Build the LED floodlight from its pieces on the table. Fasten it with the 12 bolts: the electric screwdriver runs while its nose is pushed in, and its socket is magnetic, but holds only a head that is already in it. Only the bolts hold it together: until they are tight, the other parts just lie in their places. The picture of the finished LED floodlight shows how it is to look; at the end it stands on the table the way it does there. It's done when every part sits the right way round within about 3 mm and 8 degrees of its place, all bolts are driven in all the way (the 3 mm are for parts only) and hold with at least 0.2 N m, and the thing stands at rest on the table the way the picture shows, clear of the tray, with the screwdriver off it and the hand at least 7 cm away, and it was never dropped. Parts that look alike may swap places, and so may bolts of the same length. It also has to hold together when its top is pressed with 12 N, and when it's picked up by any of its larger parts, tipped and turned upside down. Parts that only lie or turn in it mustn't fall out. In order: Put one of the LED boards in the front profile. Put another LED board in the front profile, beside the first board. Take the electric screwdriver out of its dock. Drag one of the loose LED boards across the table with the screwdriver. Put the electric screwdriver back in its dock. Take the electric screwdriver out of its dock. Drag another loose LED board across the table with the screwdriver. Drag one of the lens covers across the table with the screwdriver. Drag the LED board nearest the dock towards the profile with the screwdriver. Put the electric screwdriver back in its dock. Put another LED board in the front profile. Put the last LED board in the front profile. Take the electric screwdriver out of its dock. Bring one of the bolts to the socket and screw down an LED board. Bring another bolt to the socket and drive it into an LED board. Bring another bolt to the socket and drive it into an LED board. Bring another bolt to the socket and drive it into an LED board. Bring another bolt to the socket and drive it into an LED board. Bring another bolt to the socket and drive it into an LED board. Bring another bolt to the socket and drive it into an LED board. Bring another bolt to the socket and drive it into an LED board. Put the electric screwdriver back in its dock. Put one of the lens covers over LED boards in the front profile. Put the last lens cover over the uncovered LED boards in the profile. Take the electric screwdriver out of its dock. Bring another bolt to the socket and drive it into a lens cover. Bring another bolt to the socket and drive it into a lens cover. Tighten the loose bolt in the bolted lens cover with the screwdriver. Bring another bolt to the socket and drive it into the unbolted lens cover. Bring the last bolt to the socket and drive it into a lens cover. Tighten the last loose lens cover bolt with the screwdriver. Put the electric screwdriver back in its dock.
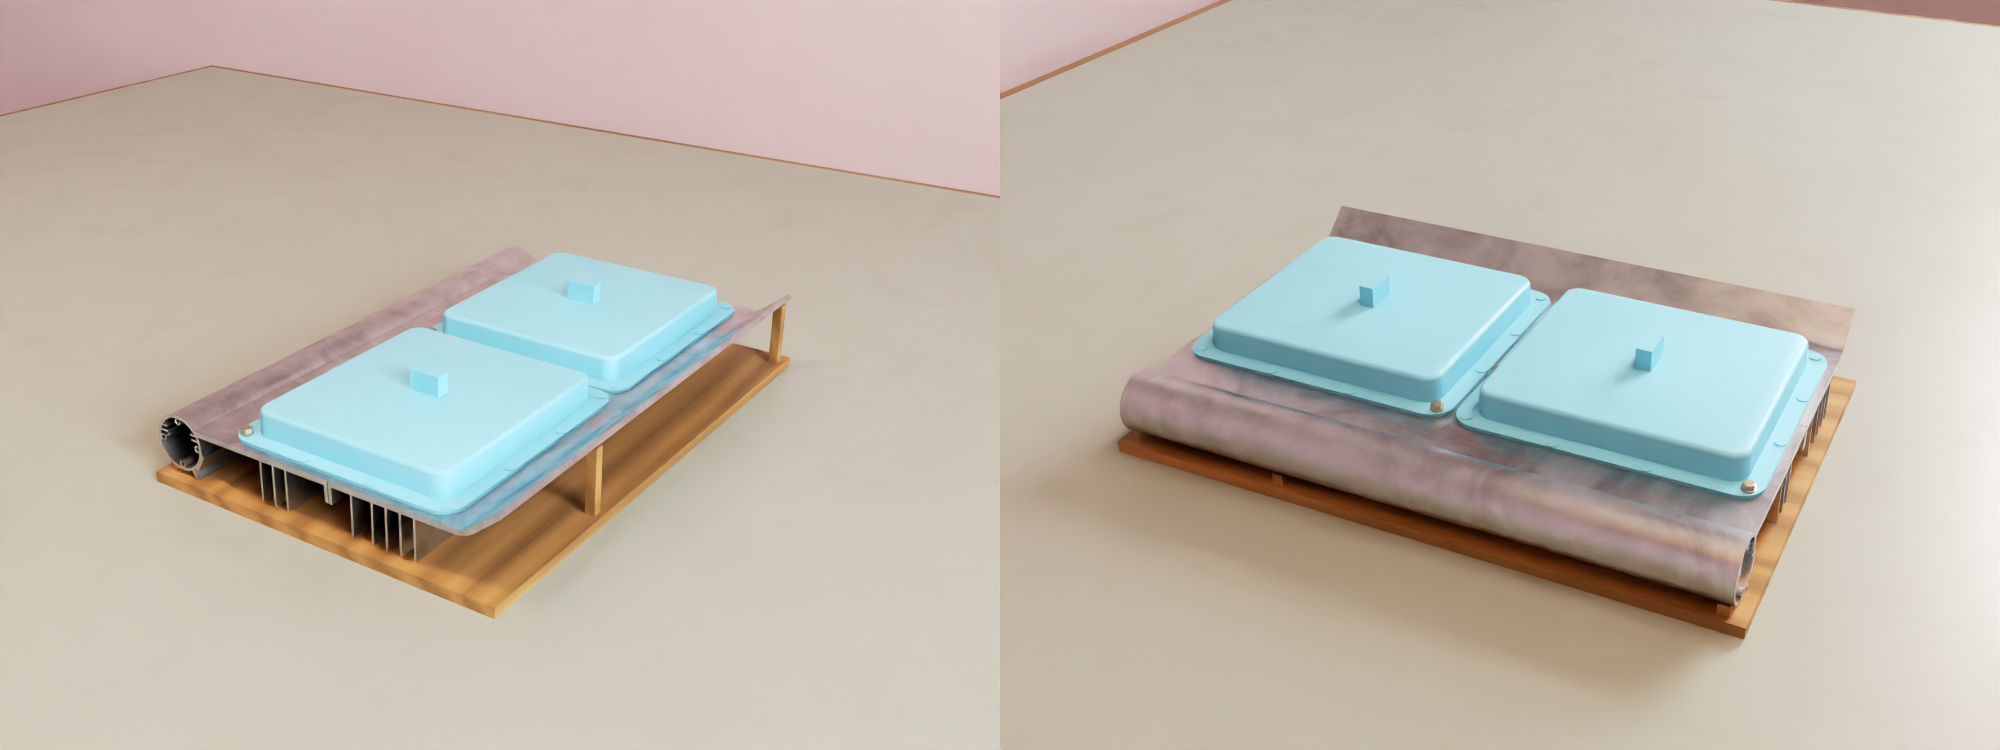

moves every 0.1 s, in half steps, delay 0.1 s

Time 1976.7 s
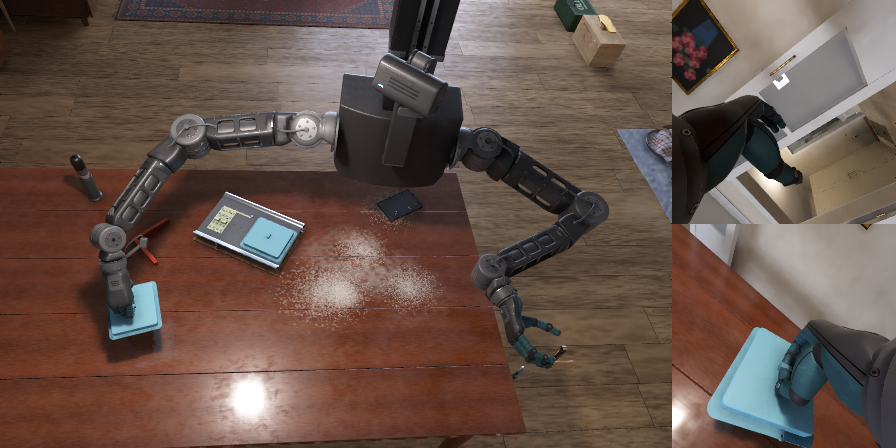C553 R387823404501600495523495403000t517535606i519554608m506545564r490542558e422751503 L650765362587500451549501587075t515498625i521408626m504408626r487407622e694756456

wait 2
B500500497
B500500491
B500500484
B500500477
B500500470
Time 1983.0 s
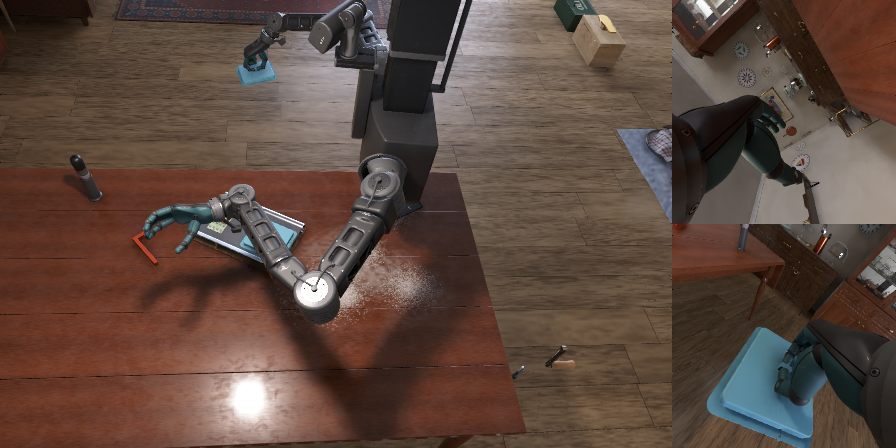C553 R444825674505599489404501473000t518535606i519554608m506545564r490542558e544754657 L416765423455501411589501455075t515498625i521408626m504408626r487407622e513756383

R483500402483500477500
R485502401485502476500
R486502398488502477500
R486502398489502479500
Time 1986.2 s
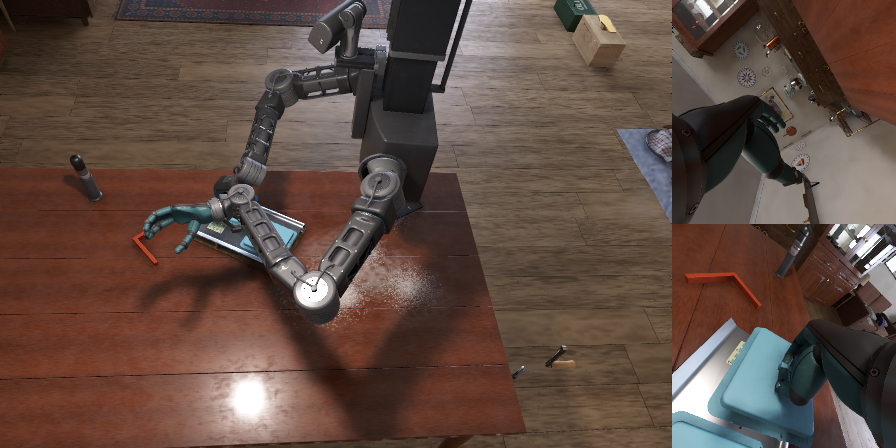C553 R441832504500600502410499544000t517535606i519554608m506545564r490542558e480771579 L416765423455501411589501455075t515498625i521408626m504408626r487407622e513756383

R497538495
R499518503500500500500
hold
hold
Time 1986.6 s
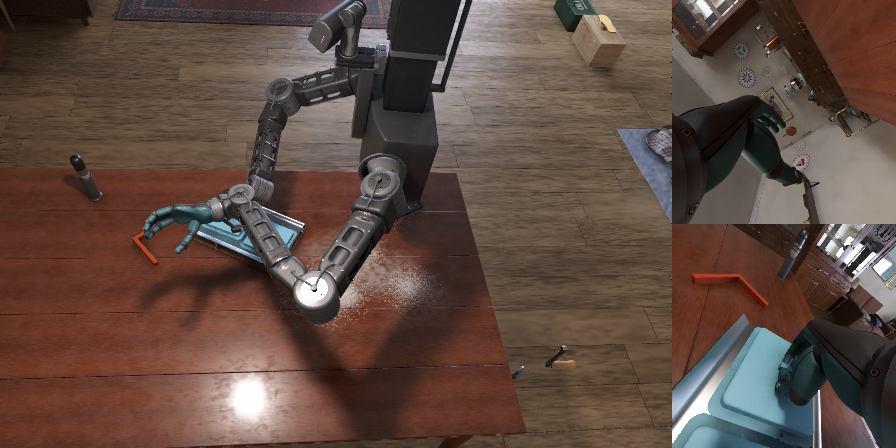C553 R441839502496600501411496545000t517535606i519554608m506545564r490542558e481773578 L416765423455501411589501455075t515498625i521408626m504408626r487407622e513756383

hold
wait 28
R497508499
R497516499498502501500
R500518500
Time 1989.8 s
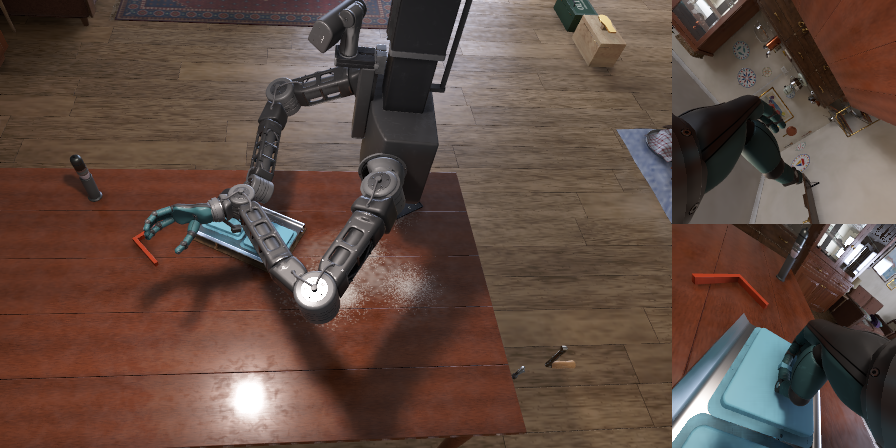C553 R440840502496600501411496545000t517535606i519554608m506545564r490542558e482774578 L416765423455501411589501455075t515498625i521408626m504408626r487407622e513756383

R500514500
R500510500
R500508500
hold
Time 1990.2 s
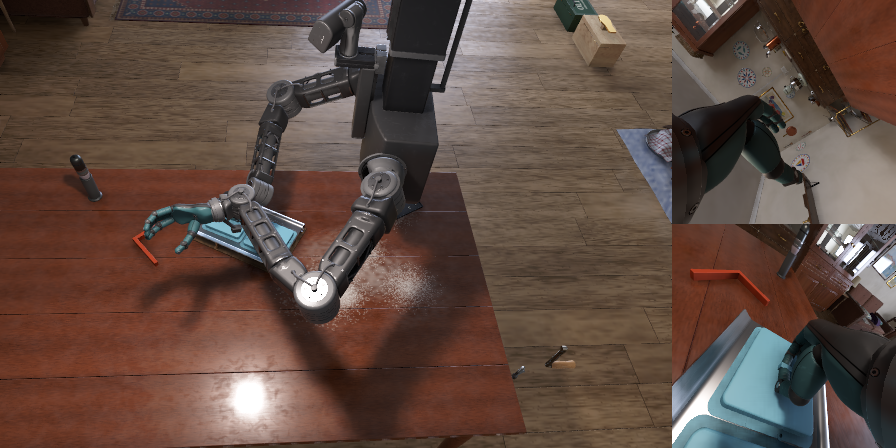C553 R440843502496600500411496546000t517535606i519553608m506545564r490542558e482775577 L416765423455500411589501455075t515498625i521408626m504408626r487407622e513755383

hold
hold
R503506501
hold
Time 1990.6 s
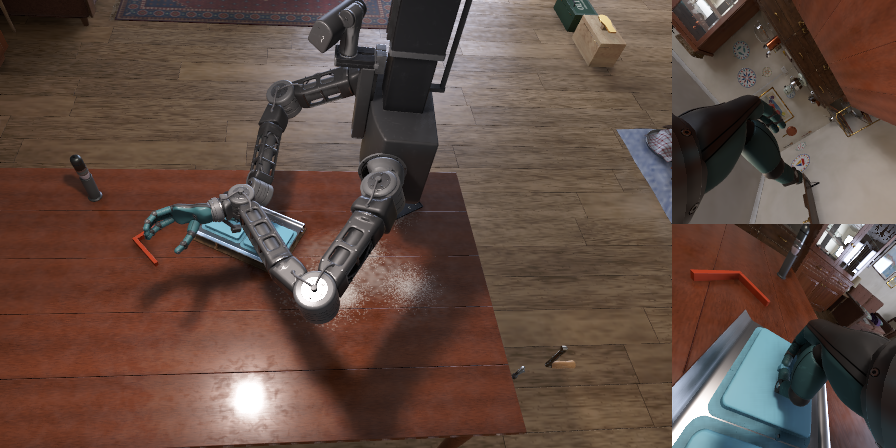C553 R440842502495600500411496546000t517535606i519553607m507545565r490542558e482775577 L416765423455500411589501455075t515498625i521408626m504408626r487407622e513756383

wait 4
R502500499
hold
hold
hold
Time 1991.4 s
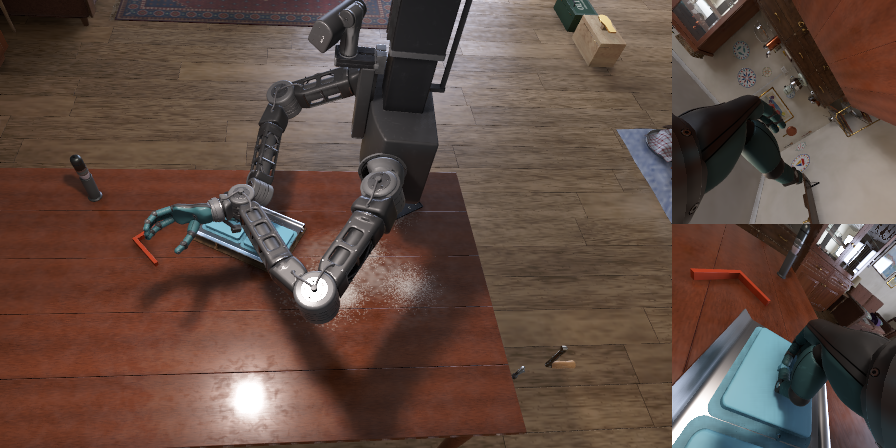C553 R440842502496600500411496546000t517535606i519552607m506545564r490542558e482775577 L416765423455500411589501455075t515498625i521408626m504408626r487407622e513756383

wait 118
R500502500
R498502496
R497502495i501497499
R496502493
R495502496
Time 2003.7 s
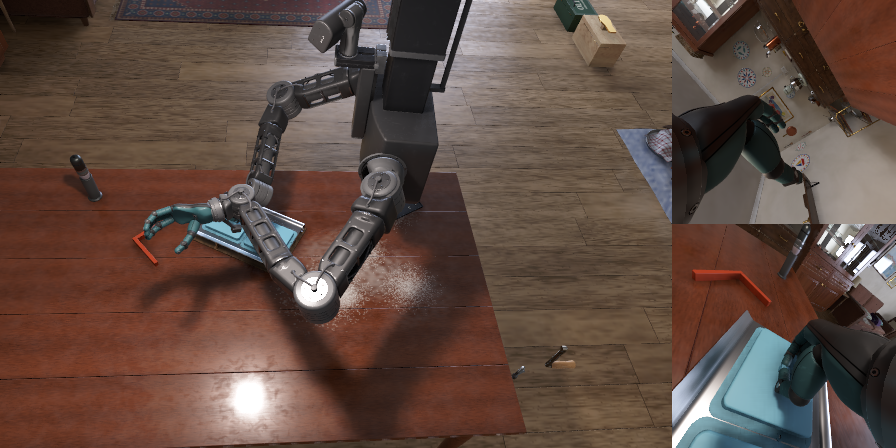C553 R440842501496600500411496546000t517535606i520552608m506545565r490542558e482775577 L416765423455500411589501455075t515498625i521408626m504408626r487407622e513755383

R496502497t501504499
R496502500i500496498
R494502501
R495502503
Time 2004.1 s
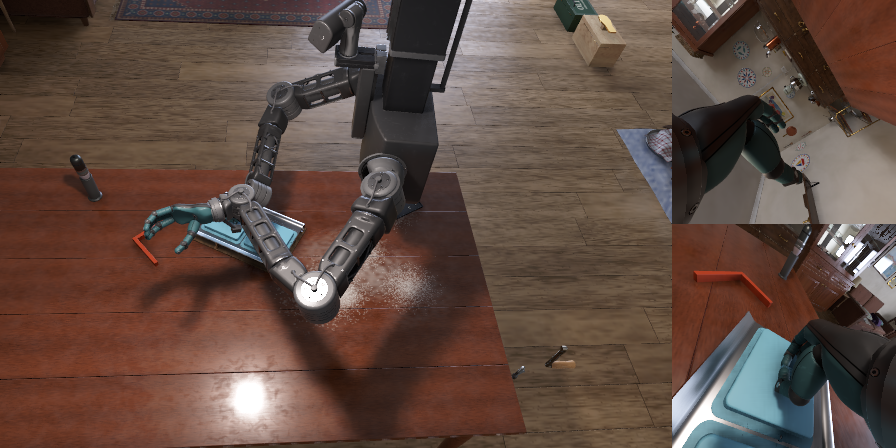C553 R439843500496600500411496546000t517535606i519552608m506545565r490542558e482775576 L416765423455500411589501455075t515498625i521408626m504408626r487407622e513756383

Rt500505498
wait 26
Rt501505498
hold
hold
hold
hold
hold
hold
hold
hold
hold
hold
hold
hold
hold
hold
R498502501
R497502499
R496502497
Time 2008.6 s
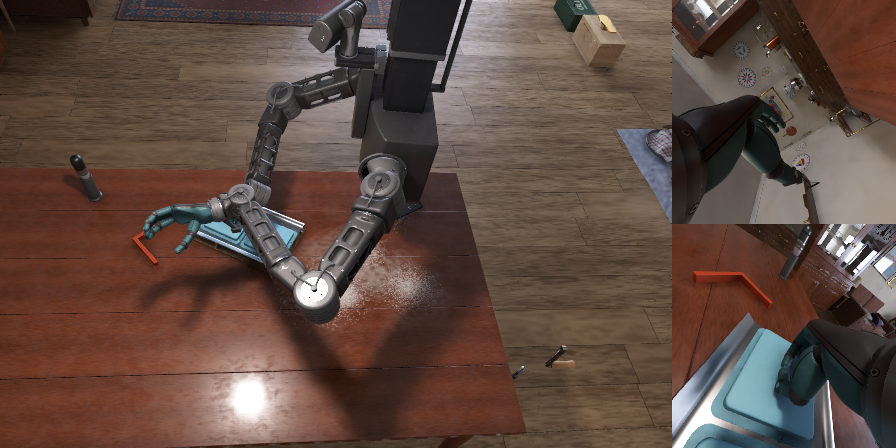C553 R438843500496600500411496546000t518535606i519552608m506545565r490542558e482775576 L416765423455500411589501455075t515498625i521408626m504408626r487407622e513756383

Rt500505498
R499500498
hold
hold
hold
hold
hold
hold
hold
hold
hold
hold
hold
hold
hold
hold
hold
hold
hold
hold
hold
hold
hold
hold
hold
hold
hold
hold
hold
hold
hold
hold
hold
hold
hold
hold
hold
Rt501505498
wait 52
Rt501503499i501498499
Rt500501500i500499500
Rt500498500i500502500
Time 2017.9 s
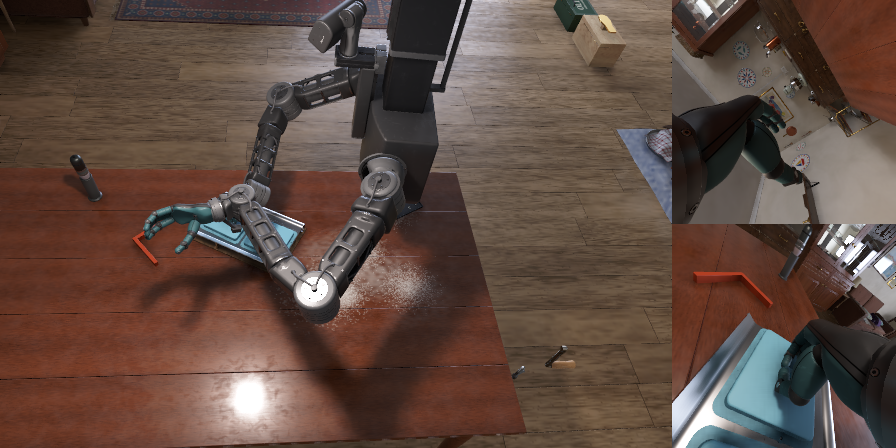C553 R438843500496600500411496546000t518535606i519552608m506545564r490542558e482775575 L416765423455501411589501455075t515498625i521408626m504408626r487407622e513755383

Rt500496500i499504500
Rt500494500i499509500m500500501r500500501
Rt500496500i499509500m500499505r500499504
Rt500499500m500500506r500499505
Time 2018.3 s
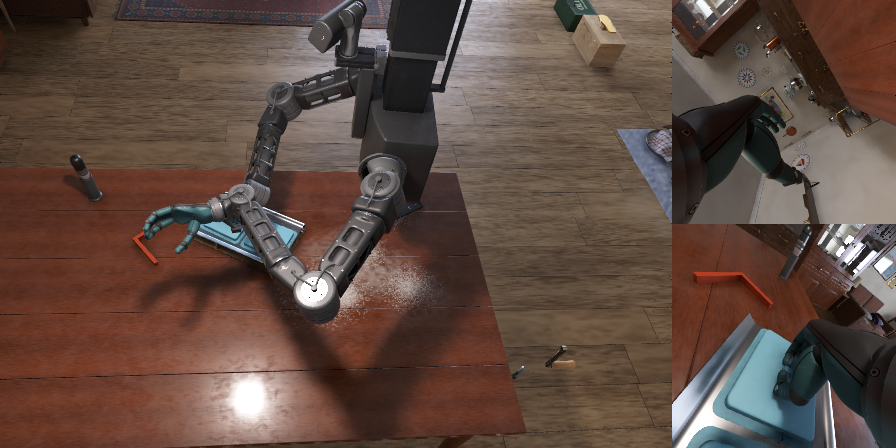C553 R438843500496600500411496546007t517530606i518560608m506544566r490542559e482775575 L416765423455501411589501455075t515498625i521408626m504408626r487407622e513756383

Rm500500506r500499505
R501494502m500500505r500499504
R502480504m500499503r500499503
R508468507e491482514
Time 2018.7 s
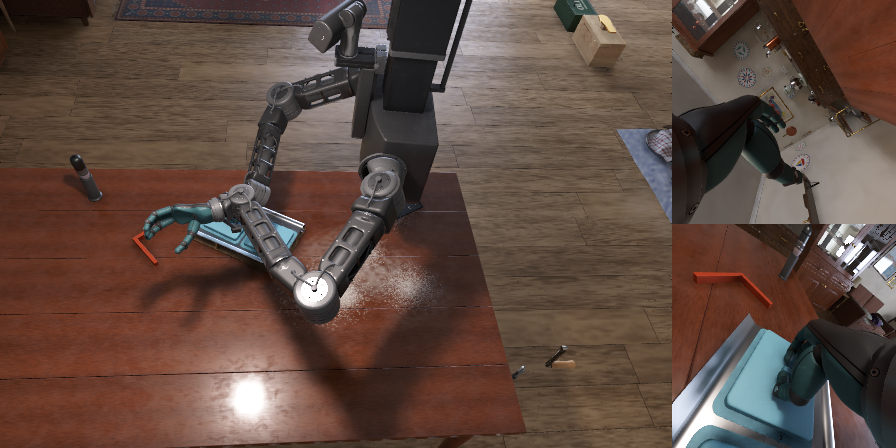C553 R438842500496600500411496546008t517531606i518563608m506544573r490540565e482775575 L416765423455500411589501455075t515498625i521408626m504408626r487407622e513756383

R529472516m500500501
R548482526
R558488532
R557490533
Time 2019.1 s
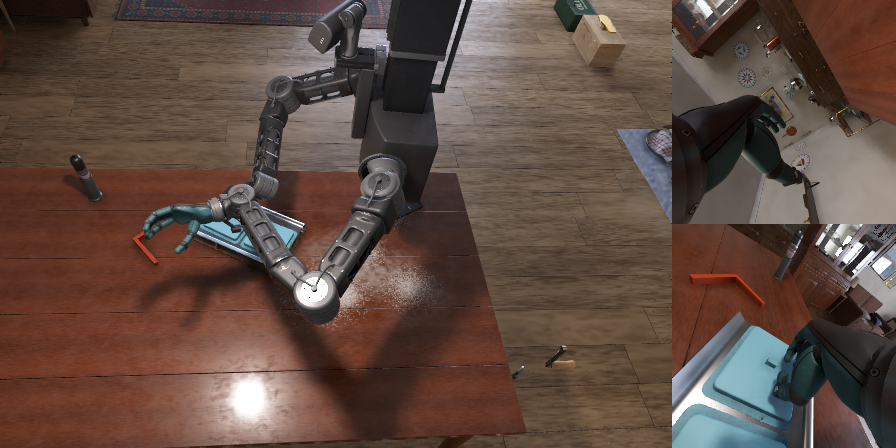C553 R447836505495600500411496546008t517531606i518563608m506544574r490540566e481773583 L416765423455501411589501455075t515498625i521408626m504408626r487407622e513756383

R554490532e503498535
R553490530
R547490529
R537494523
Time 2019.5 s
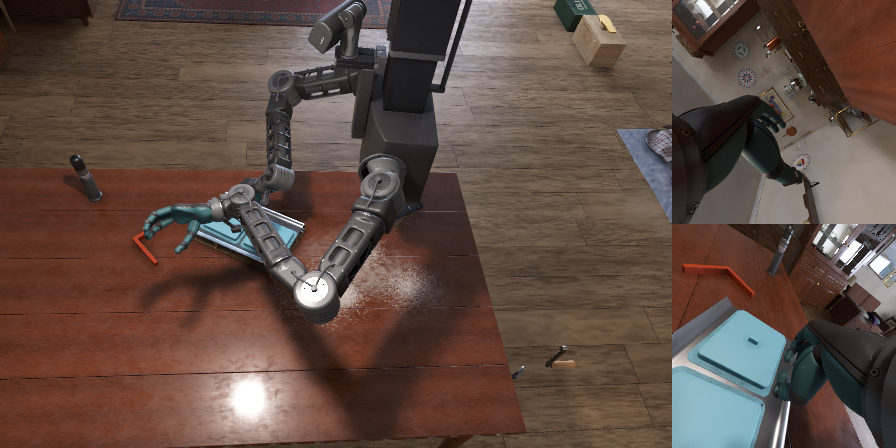C553 R458834512495600500411496546008t517531606i518563608m506544574r490540566e482773590 L416765423455501411589501455075t515498625i521408626m504408626r487407622e513756383

R519498510
R505500502
hold
hold
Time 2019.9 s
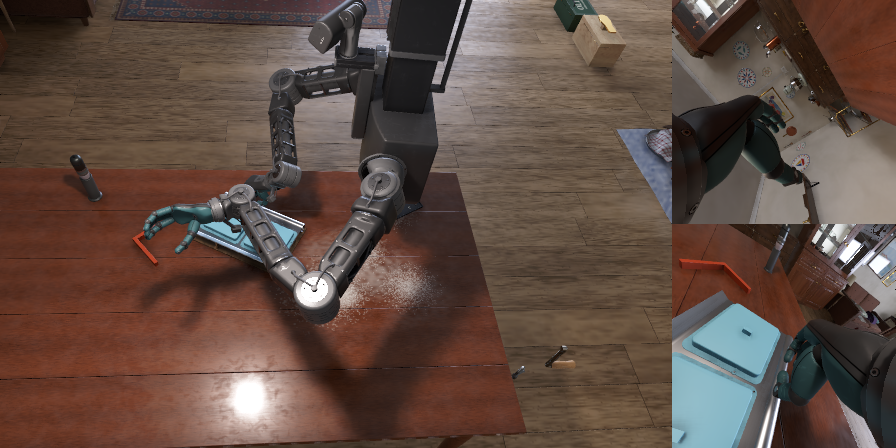C553 R461834513495600500411496546008t517531606i518563608m506544574r490540566e483773592 L416765423455500411589501455075t515498625i521408626m504408626r487407622e513756383

hold
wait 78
R491502496
R475504488
R462508480502502499500
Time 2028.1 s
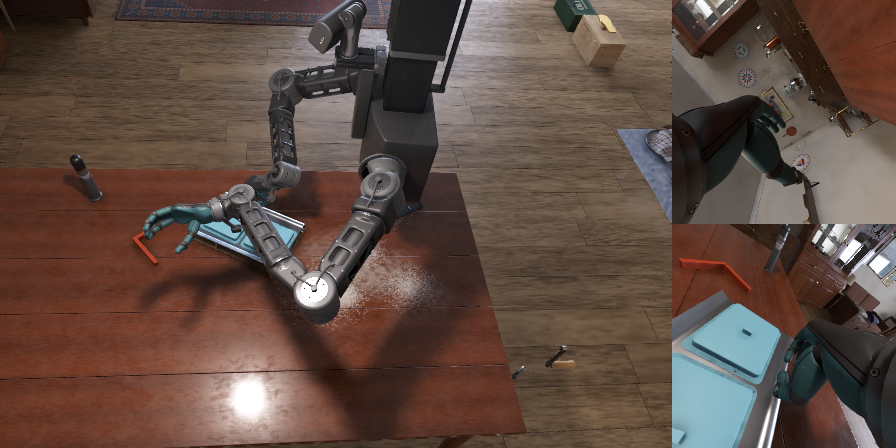C553 R460834513496600500411496546008t517531606i518563608m506544574r490540566e483773591 L416765423455501411589501455075t515498625i521408626m504408626r487407622e513756383

R453510473e493494465
R452512469
R448514471501502502500
R449516473
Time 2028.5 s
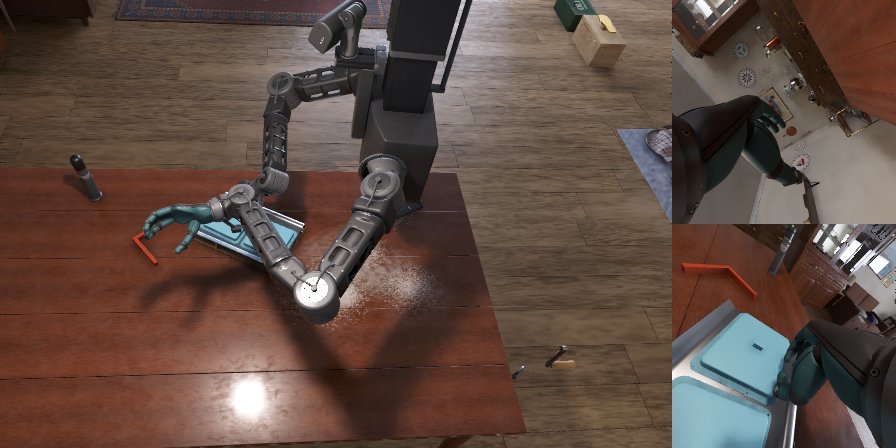C553 R449836507496600502412496547008t517531606i518563608m506544574r490540566e481773583 L416765423455500411589501455075t515498625i521408626m504408626r487407622e513756383

R451514472501502502500
R458514477
R475516487
R490518494500500500500
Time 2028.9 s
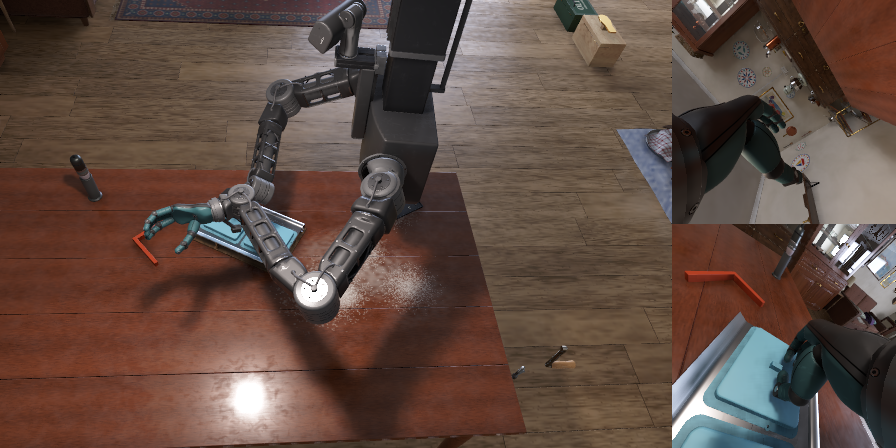C553 R440840502496600503412495548008t517531606i518563608m506544574r490540566e482774576 L416765423455500411589501455075t515498625i521408626m504408626r487407622e513756383

R497520499e501502493
R500516500
hold
hold
